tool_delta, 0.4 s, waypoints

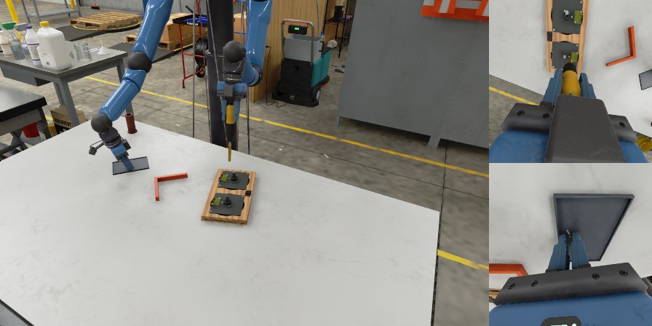R -484 771 1138, 24 96 14, -52 0 85, 11. L -48 509 1062, -7 96 -29, -97 0 24, 31. Base. Camera 791, 0 55 83, 100 -1 0

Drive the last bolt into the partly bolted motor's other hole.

R500500499500500500493 L500500499500500500469 B500500500
